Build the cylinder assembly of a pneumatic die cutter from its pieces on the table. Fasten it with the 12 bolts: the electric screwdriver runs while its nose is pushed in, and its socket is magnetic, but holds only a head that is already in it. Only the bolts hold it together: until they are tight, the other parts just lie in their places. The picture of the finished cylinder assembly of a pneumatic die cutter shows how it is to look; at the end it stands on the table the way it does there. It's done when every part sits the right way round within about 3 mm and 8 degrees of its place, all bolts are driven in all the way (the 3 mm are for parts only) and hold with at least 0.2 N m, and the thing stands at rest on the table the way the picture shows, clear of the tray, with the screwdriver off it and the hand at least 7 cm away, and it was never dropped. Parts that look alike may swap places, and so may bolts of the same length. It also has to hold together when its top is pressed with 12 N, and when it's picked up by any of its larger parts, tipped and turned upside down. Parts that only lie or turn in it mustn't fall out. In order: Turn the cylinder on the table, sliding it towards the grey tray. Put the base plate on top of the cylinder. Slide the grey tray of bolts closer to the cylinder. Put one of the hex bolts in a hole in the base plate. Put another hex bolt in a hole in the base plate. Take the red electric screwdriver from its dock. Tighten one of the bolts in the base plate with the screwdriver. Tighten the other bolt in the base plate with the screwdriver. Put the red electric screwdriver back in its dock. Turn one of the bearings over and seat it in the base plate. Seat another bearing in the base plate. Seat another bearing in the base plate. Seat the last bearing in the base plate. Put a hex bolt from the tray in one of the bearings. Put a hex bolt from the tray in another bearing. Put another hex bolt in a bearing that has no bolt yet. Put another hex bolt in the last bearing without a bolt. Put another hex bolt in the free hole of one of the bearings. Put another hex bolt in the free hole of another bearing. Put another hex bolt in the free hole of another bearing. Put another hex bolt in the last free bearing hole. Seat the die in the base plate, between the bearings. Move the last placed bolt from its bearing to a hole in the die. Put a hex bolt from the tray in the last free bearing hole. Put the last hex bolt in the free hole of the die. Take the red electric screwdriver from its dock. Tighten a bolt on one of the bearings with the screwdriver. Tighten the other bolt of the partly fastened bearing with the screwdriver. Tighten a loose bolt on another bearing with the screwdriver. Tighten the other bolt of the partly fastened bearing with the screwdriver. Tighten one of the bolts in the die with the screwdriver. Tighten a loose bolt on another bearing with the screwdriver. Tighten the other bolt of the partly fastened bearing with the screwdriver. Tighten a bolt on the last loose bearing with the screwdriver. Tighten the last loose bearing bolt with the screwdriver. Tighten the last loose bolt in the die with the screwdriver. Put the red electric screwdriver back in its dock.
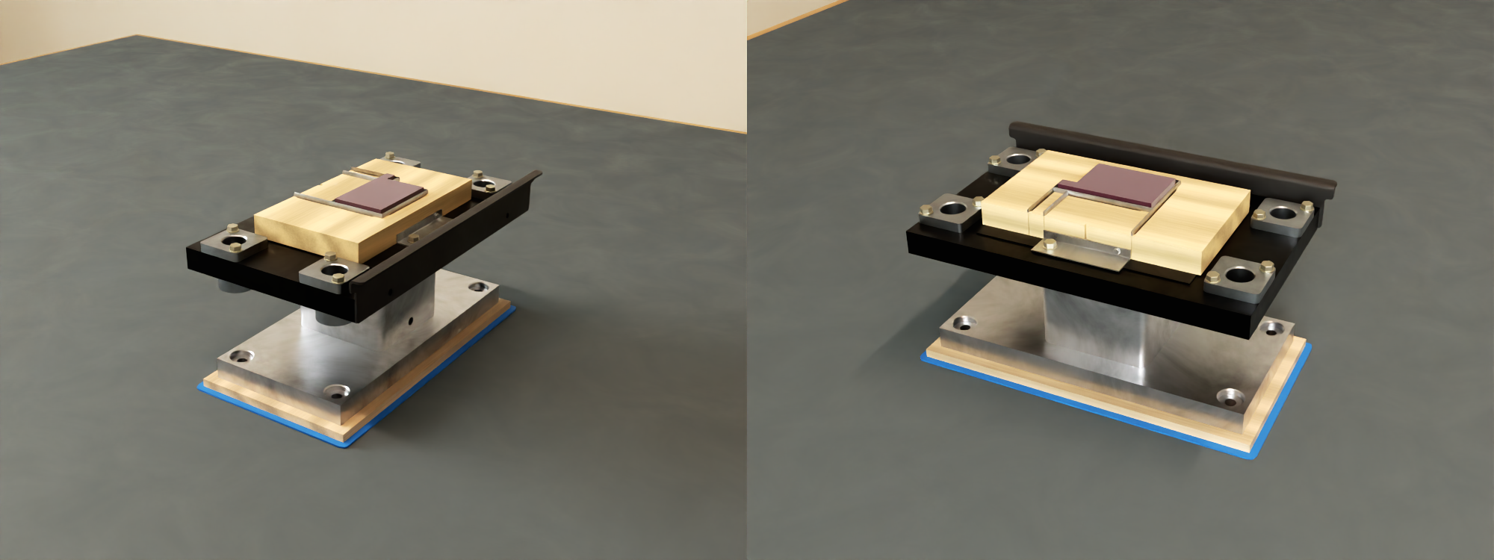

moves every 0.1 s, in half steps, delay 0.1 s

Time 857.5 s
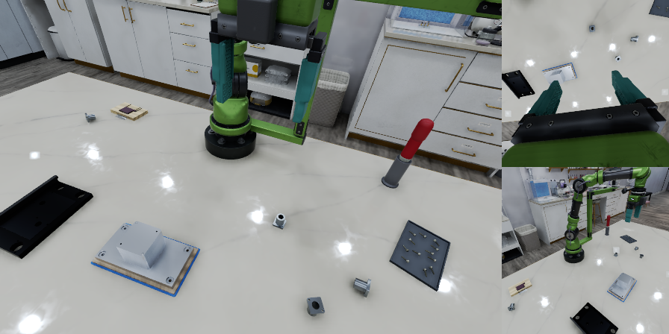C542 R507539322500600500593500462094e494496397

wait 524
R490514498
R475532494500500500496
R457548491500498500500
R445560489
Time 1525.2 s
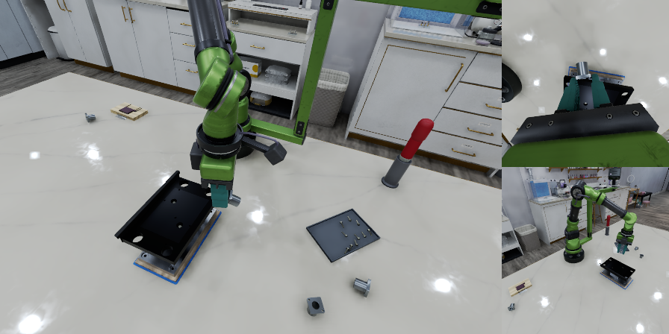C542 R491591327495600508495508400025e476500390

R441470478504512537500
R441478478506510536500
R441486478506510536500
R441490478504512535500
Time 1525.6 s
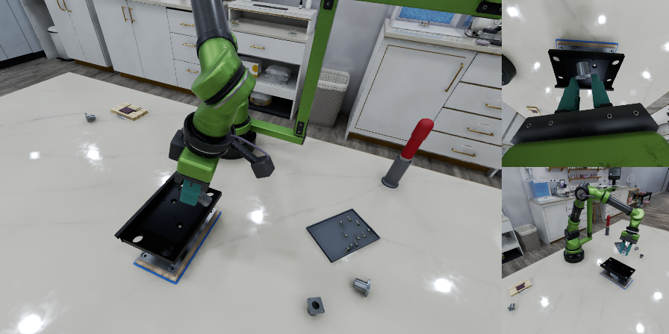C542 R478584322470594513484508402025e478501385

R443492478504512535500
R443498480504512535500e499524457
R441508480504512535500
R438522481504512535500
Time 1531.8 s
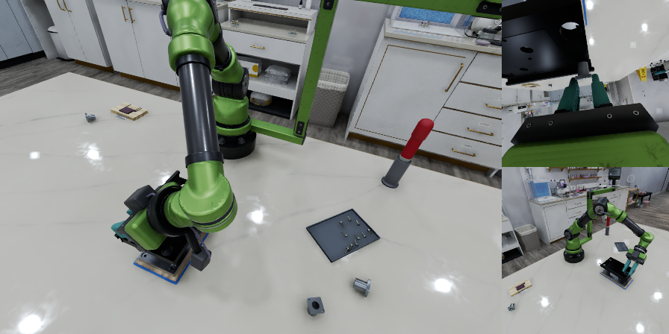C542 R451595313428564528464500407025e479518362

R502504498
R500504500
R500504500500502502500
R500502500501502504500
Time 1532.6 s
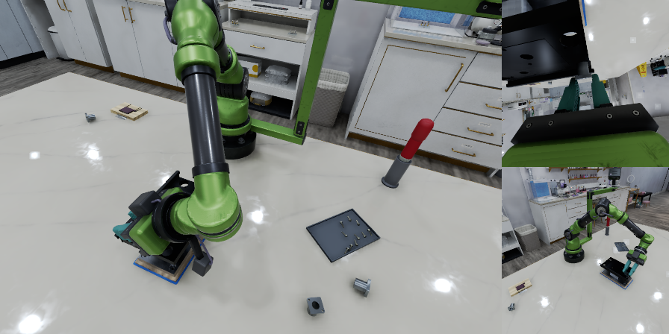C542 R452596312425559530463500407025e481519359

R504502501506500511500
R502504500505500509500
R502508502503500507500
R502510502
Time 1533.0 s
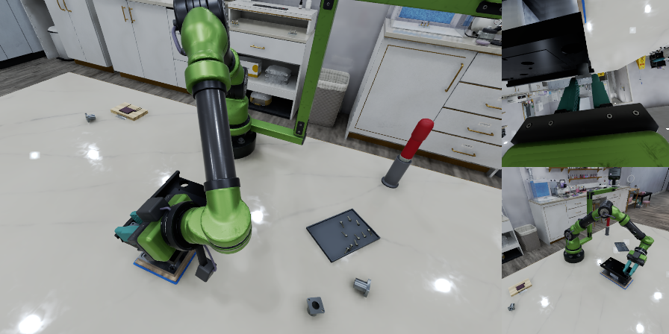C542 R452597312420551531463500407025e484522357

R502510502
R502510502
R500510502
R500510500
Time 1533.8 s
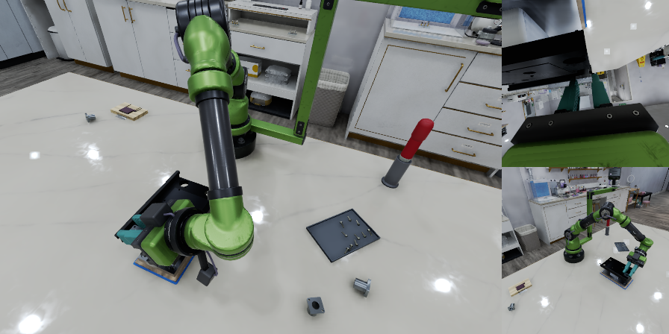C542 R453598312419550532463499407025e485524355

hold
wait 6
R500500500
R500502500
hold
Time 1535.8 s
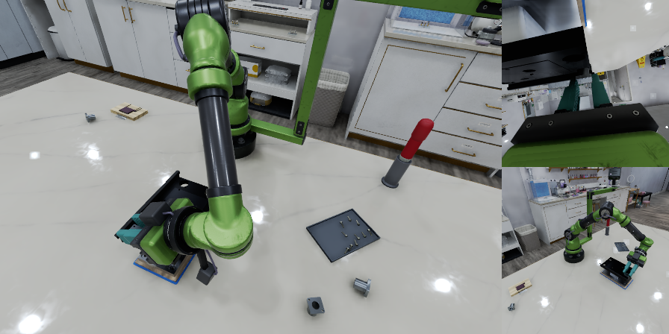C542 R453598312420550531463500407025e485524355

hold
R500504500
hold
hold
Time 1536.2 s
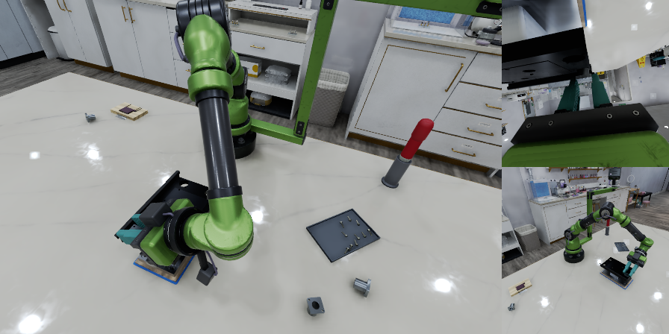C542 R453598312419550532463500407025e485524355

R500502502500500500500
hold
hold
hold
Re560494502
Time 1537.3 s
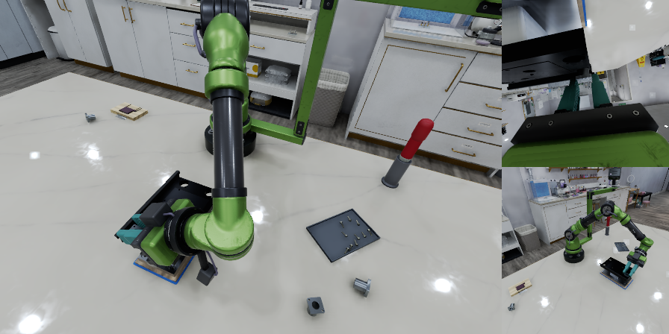C542 R453598312419550532463500407025e493523356

R500514502
R500516502
R500500500500500500500
R500500502500500498500
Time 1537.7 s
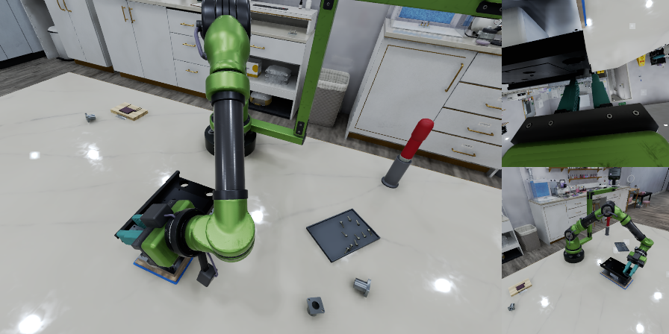C542 R453599312419549532463500407025e493524355

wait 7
R500500502
R498500502
R498502500
R500502500
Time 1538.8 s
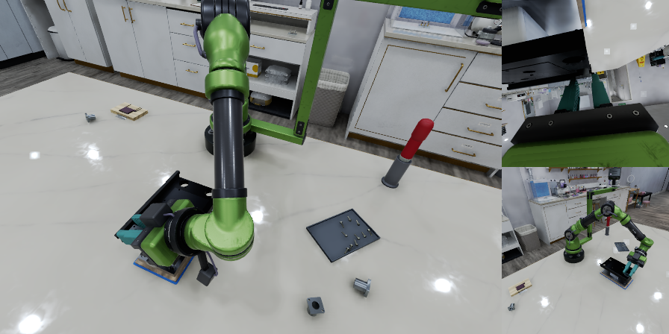C542 R453599312419550532463500407025e493523356

R500502500500500500500
R502502502
hold
R501504504
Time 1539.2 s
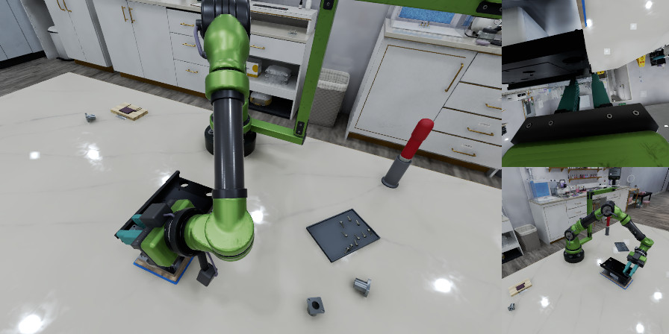C542 R453599312419549532463500407025e493523355

hold
R499502504
R498504502502502498500
R496504501
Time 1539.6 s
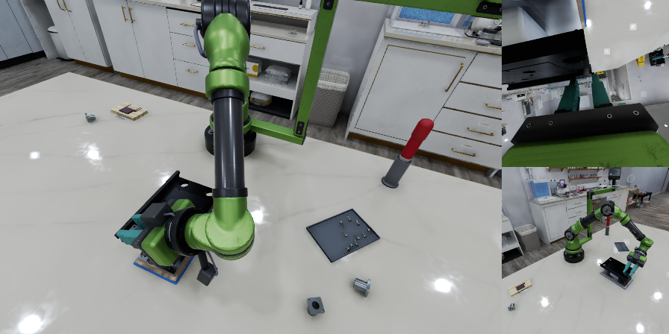C542 R453599312419549531464500407025e493523356

R496502499
R498502500
R500502500
hold
hold
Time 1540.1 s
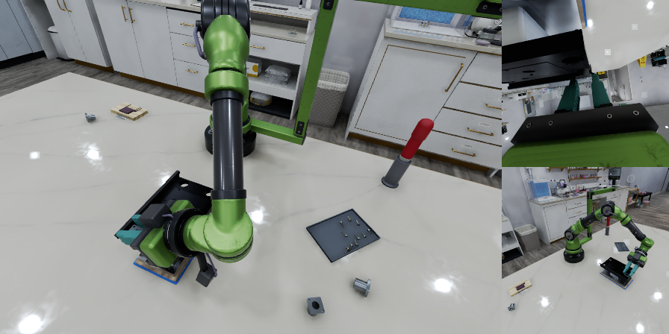C542 R453599312419549533463501407025e493523355

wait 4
Re548502502
hold
hold
hold
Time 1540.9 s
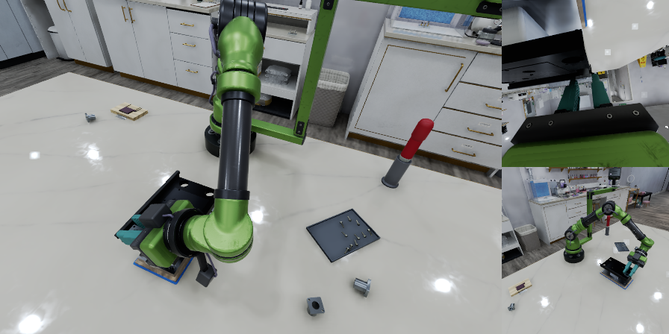C542 R453599312420550533463501407025e499524356

R500504500
R500506502
R500510502
R500512500
R500516500
R500500500500500500500
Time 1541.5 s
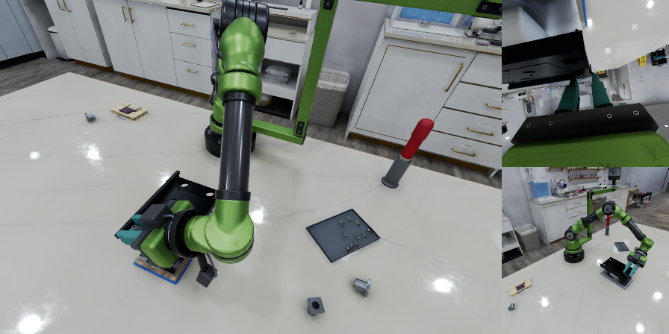C542 R453599312419549533463501407025e499524355

hold
hold
hold
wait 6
R500500500500500498500
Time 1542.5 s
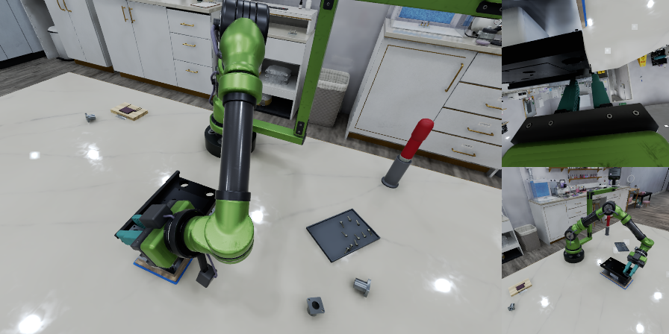C542 R453599312419549533463501407025e499524355

R498502498
hold
R500504498
R502504498
R504502501
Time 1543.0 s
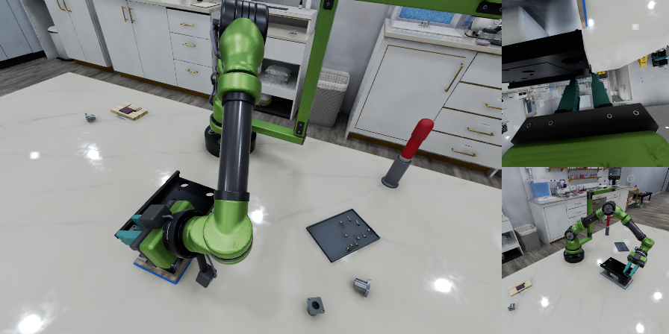C542 R453599312420549533462502407025e499524355

R504502503
R501502504
R501504504
R499504504
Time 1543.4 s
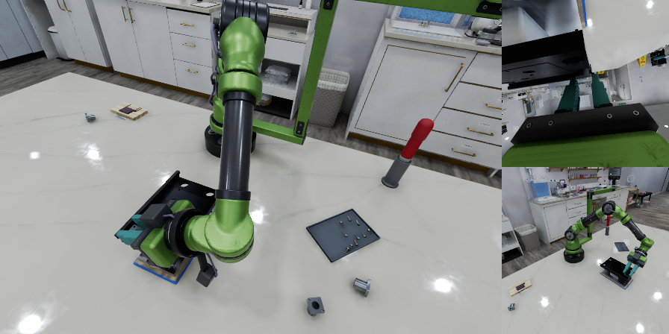C542 R453599312419549532463501407025e499524356

R498504502
R496504501
R496504499500500500500
R498504500
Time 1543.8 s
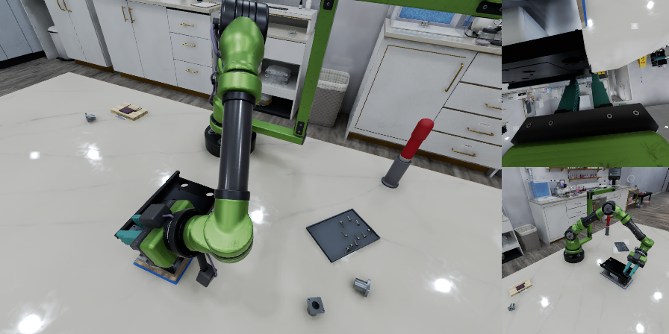C542 R453599312420550533463501407025e499524356

R500504500
R500502500
hold
R500502500500500500500
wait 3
Re538506502
hold
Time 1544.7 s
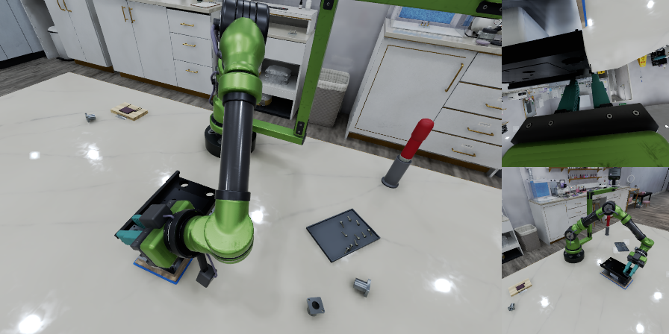C542 R453599312419549533463501407025e499524355

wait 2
R500504500
R500506500
R500508500
R500512500
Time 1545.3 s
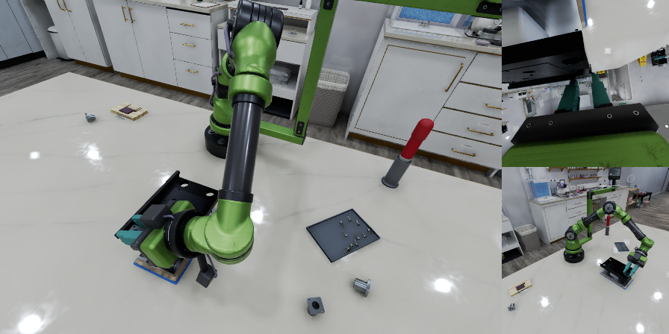C542 R453599312419549533463501407025e504525356

R500514500
R500500500500500500500
hold
hold
hold
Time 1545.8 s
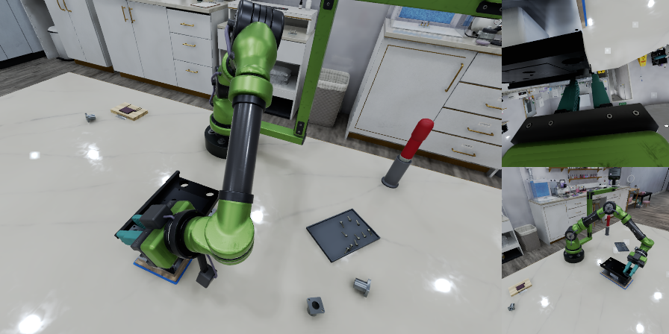C542 R453599312419549533462501407025e505525356

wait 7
R499502496
hold
R501504496498498500500
R502502498
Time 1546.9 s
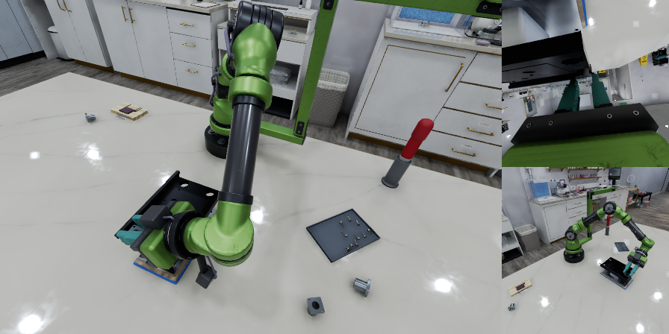C542 R453599312419548534462501408025e504525355

R504502501
R504502503500500498500
R501502504
R499504506
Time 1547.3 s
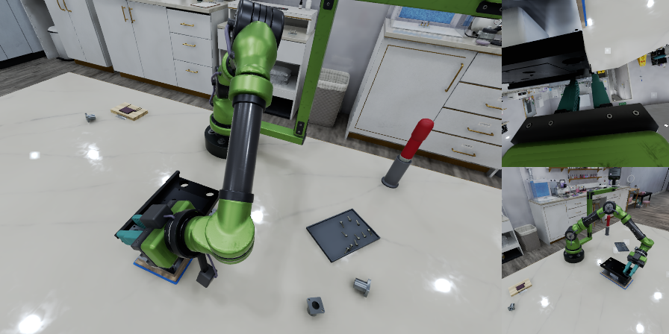C542 R453599312419549533463501407025e505525356

R497504504
R495504503502500500500
R496504499
hold
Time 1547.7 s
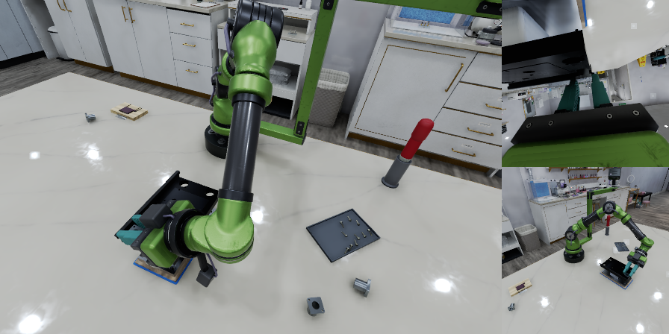C542 R453599312419549533463501407025e504525356

R500504500
R500502500
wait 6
Re532508501
hold
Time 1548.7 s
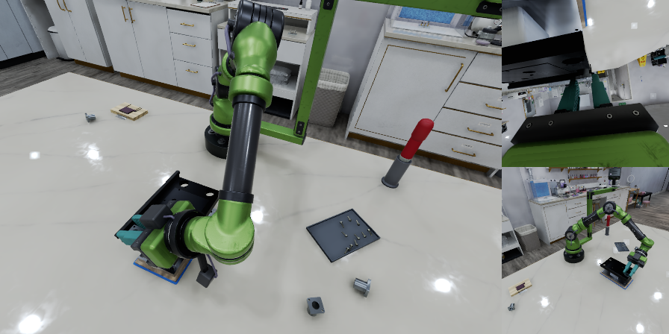C542 R453599312419549533463501407025e505525356

hold
hold
R500506500
R500508498
R500510500
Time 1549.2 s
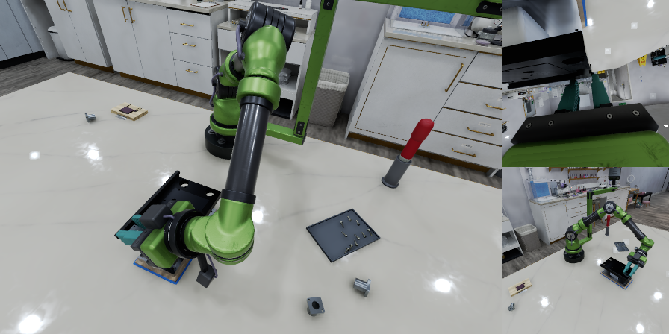C542 R453599312419549533463501407025e509526356

R500512500
R500516500
R500500500500500500500
hold
hold
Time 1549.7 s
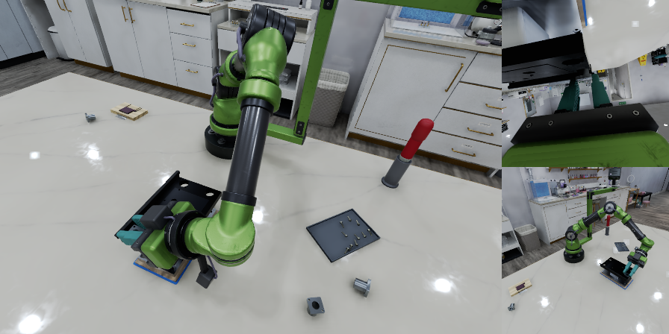C542 R453599312419548534463501407025e509526356

hold
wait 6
R499502496
R497502493
R499502494
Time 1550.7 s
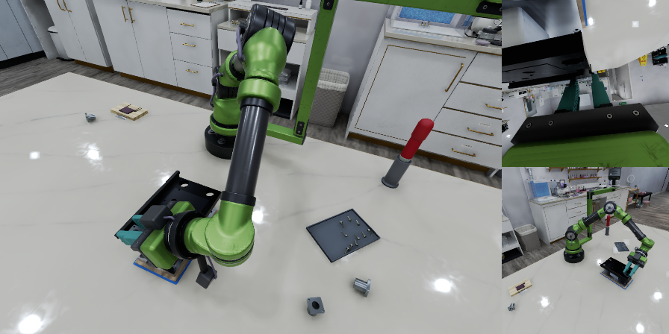C542 R453599312419548534462502408025e509526356

R501502496498498500500
R504502499
R504502501
R503502505
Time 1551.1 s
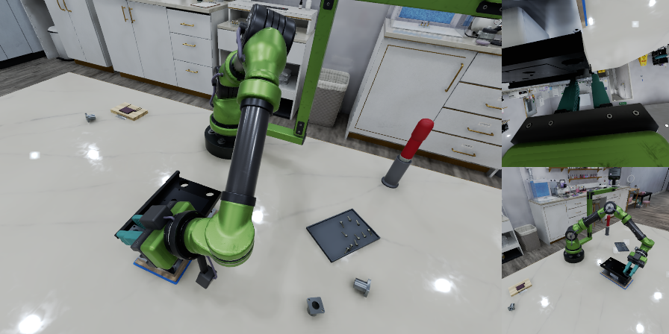C542 R453599312419548534462501407025e509527356

R501502506500500498500
R499502506
R495504505
R493504503
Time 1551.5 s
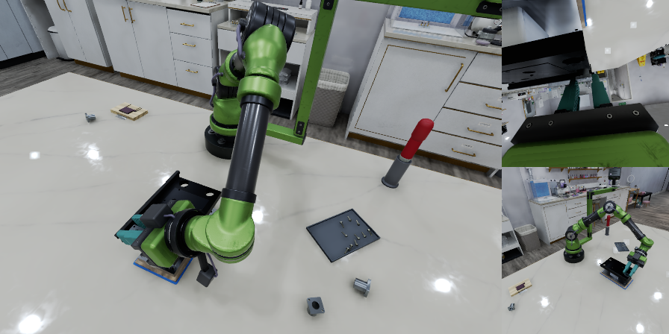C542 R453599312419549532463500407025e509526356

R494504499
R496504499
R498504500
R500504500
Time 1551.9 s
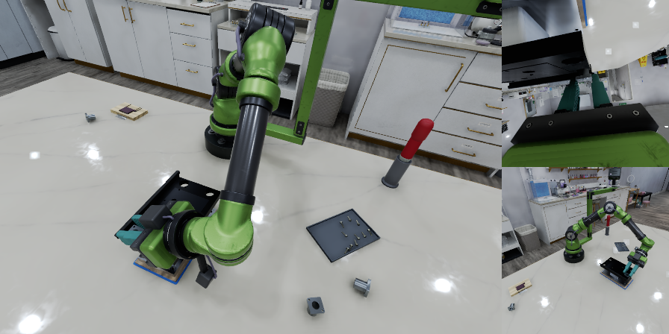C542 R453599312419549534462502407025e509526356

R500502500
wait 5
Re526510502
hold
hold
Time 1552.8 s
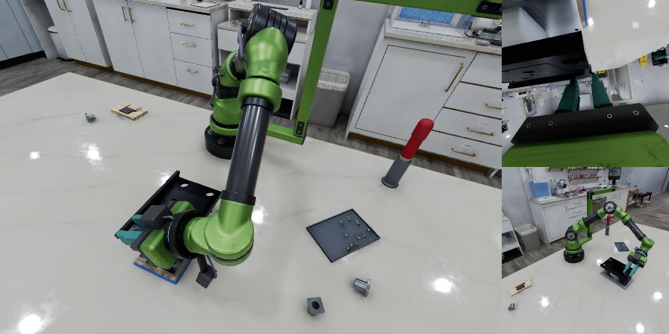C542 R453599312419548534462502407025e511527356

hold
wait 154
R500502500496500501500
R502500502493498503500
R502500500493498503500
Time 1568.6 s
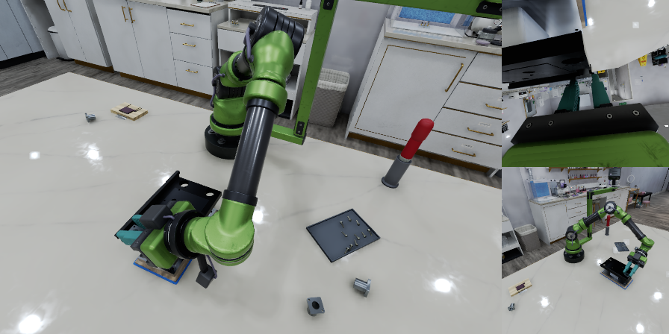C542 R453599312419548533462500407025e512527356

hold
R500502500
R500506500
R500508500
R500512500
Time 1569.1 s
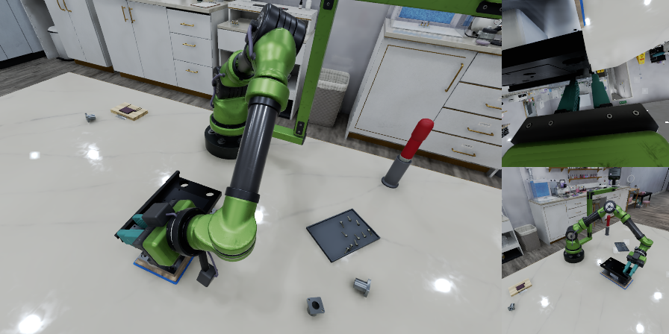C542 R453598312418548531463497407025e513527357

R500512500
R500510498
R502510498
R502510498
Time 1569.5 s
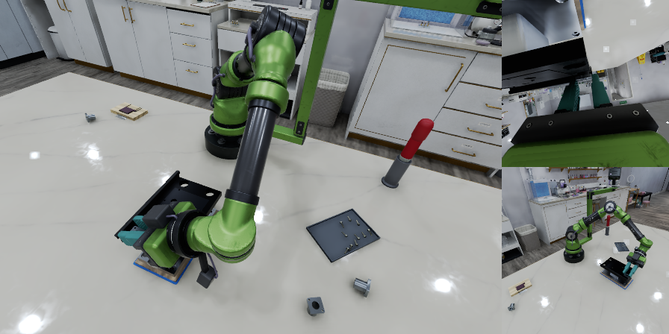C542 R453600312418548531463497407025e513527356

hold
R502506498
hold
hold
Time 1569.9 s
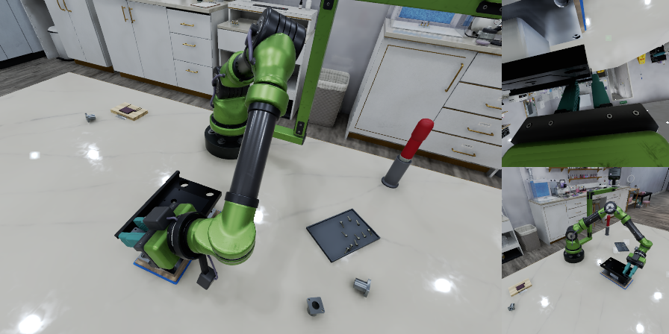C542 R453601312418548531463497407025e513528356

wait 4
R502504498500498500515
R502504498500498500509
hold
hold
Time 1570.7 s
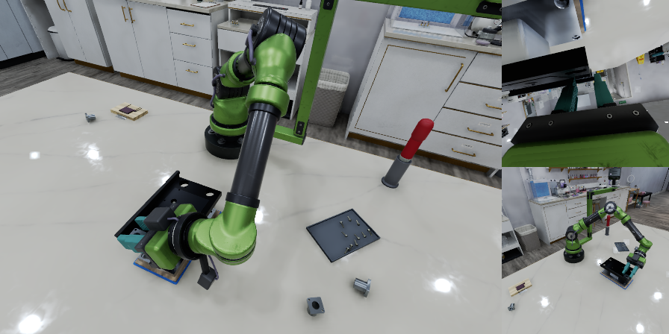C542 R453601311418548530464497407038e513528356

hold
hold
hold
hold
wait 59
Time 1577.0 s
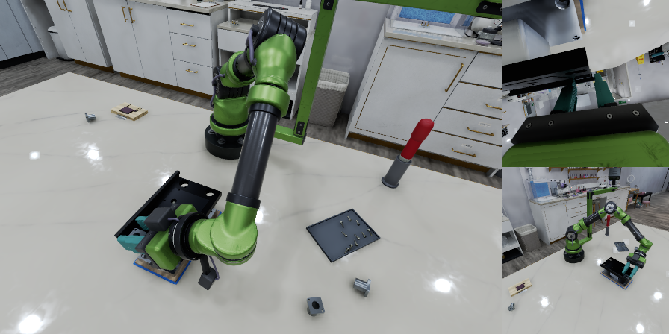C542 R453601312418548531464497407034e513528356

hold
hold
hold
hold
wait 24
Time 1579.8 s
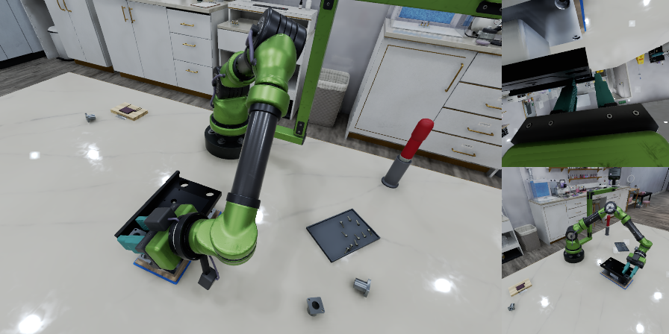C542 R453601312418548531464497407034e513528356

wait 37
R500492500
R498470502
R513454494499498494500
R545456485499496484500
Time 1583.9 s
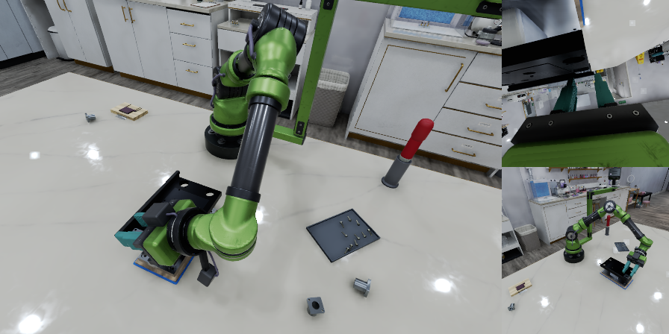C542 R453597312418548531464498407034e513526357

R571468478498492473511
R583482478499488469500
R589492479498488467500
R591502479498488467500
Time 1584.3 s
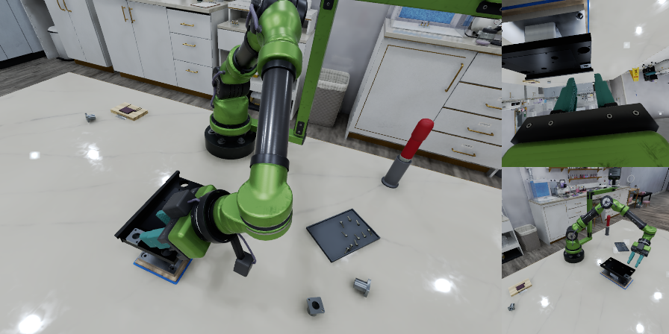C542 R466591308426562525469502405034e513520362

R589508477498488467500
R587512476498488467500
R585514476498488467500
R587518476496486467500
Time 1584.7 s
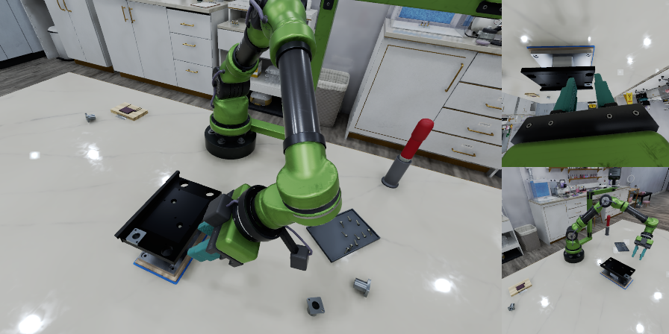C542 R488593302443581517481507402034e513518365

R589520477496486467500
R591520477496486467500
R589524477496486467500
R587528476496486467500
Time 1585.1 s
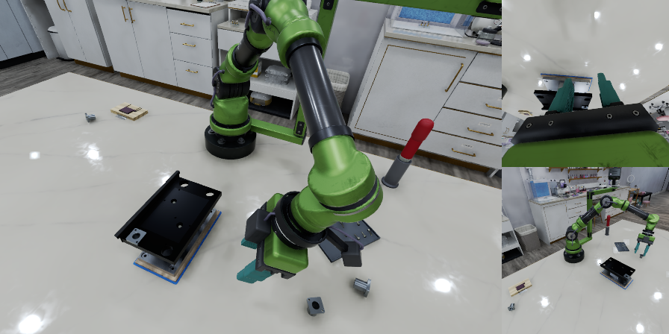C542 R508597297464593509493507400045e513518364

R585532476494486466500
R587536478493486468500
R580536481495488471500
R568534483494490475500
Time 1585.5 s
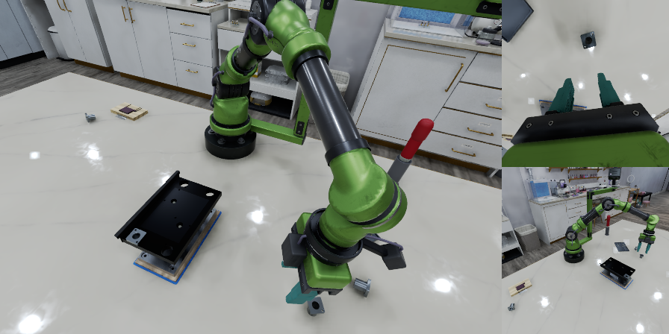C542 R527604292486599503505504400045e512521361

R551528486495492481500
R534520492498494487500
R519512495499496494500
R509508497499498496500
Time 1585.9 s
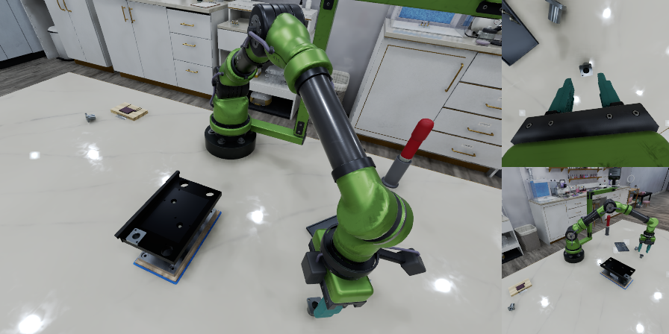C542 R537610290499600501511501401045e512525358

R505504497
R502502498
hold
hold
